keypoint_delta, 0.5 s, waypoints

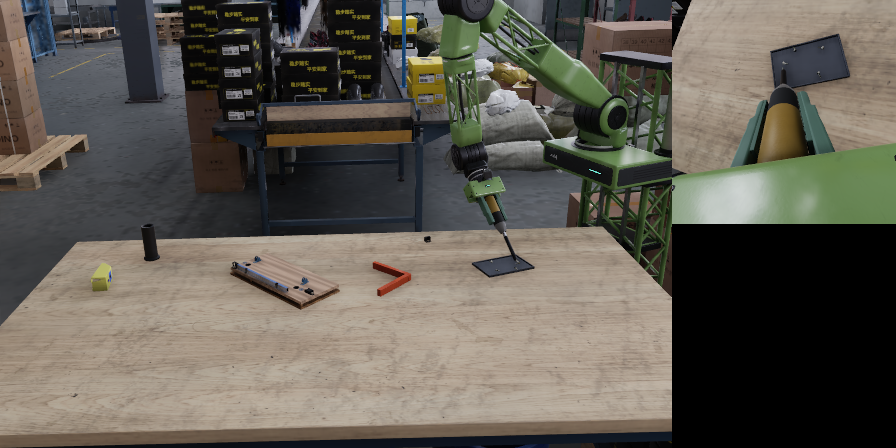R 459 753 1889, 28 69 -67, -92 0 -38, 34. Base. Camera 845, -1 37 93, 100 3 0

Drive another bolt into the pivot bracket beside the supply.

R513500486489502497507502505 B500500500
